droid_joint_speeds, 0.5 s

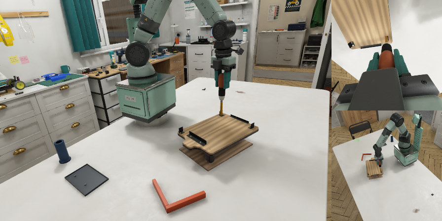R joints -34 26 -27 120 19 38 103, 395 55 238, 0 1 -100, -95 31 0, 34. Camera 717 -763 517, -57 71 -41, 80 59 -8

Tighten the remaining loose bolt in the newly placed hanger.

[0.01, 0.02, 0.01, 0.01, 0.02, -0.03, -0.01, 0.74]
